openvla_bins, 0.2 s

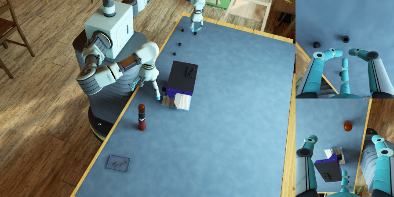R 3 -57 1261, -1 62 79, -59 -64 49, 142, tips 0 -82 147, 71 41 147, -71 41 147. L 364 -544 1955, -2 62 78, 99 14 -9, 19, tips 0 20 144, 14 -8 143, -14 -7 143. Base. Camera 2034, 1 -61 -79

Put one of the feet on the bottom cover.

128 128 128 128 128 128 255 128 128 128 128 128 128 128 128 128 129 126 132 128 128 128 71 128 128 128 128 128 128 128 128 128 128 128 128
